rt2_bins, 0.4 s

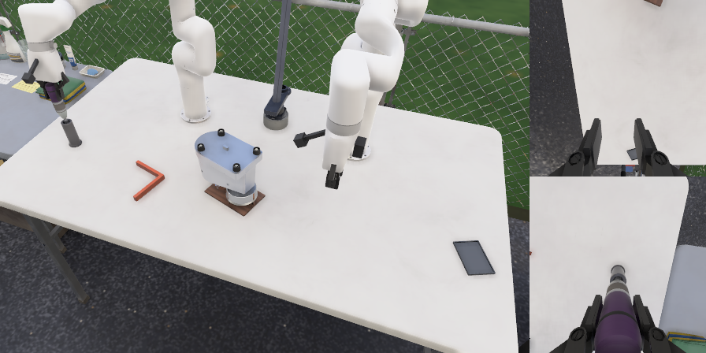R 384 -681 231, 19 3 -98, 13 -99 0, 37. L 530 329 310, 0 0 -100, -100 0 0, 40. Camera 1255 409 1010, -66 -24 -71, -34 94 0

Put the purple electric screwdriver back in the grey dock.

0 128 127 122 128 128 128 255 128 128 128 128 128 128 140
